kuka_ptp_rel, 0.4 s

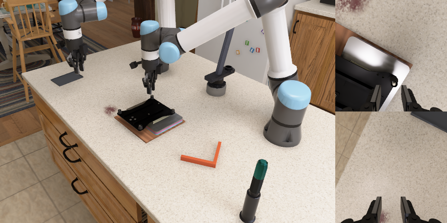R joints -10 4 112 117 90 50, 559 -371 171, 0 0 -100, -87 -50 0, 30. L joints 48 20 102 123 90 -12, 349 -98 110, 0 0 -100, -86 -50 -1, 32. Camera 1036 817 761, -54 -62 -57, -76 65 1

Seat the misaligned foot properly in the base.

L: PTP_REL {A1 0.18, A2 0.21, A3 0.25, A4 0.46, A5 0.00, A6 0.18}
